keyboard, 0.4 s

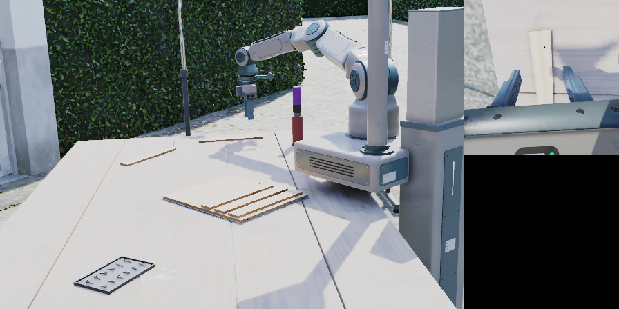R 44 483 2458, 0 100 0, 14 0 -99, 58. Base. Camera 574, -1 25 97, 100 4 0

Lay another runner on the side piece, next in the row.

> a29 f48 s4
